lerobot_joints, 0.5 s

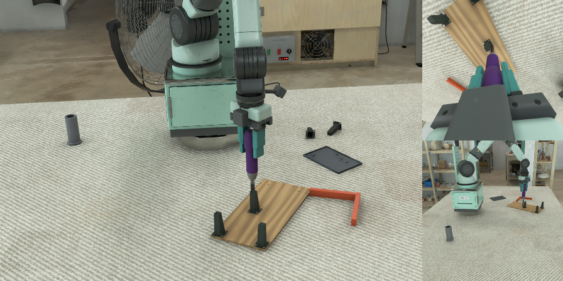R joints -29 40 -17 107 19 36 48, 455 99 174, 0 0 -100, -75 -67 0, 35. Camera 1819 -7 840, -91 0 -42, 3 100 -4
{"j1.pos": -29.1, "j2.pos": 39.9, "j3.pos": -17.5, "j4.pos": 106.7, "j5.pos": 18.8, "j6.pos": 36.1, "j7.pos": 48.0, "grip.pos": 37}

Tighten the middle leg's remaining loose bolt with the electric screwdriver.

{"j1.pos": -28.6, "j2.pos": 40.2, "j3.pos": -17.1, "j4.pos": 106.7, "j5.pos": 19.0, "j6.pos": 36.0, "j7.pos": 47.5, "grip.pos": 27}
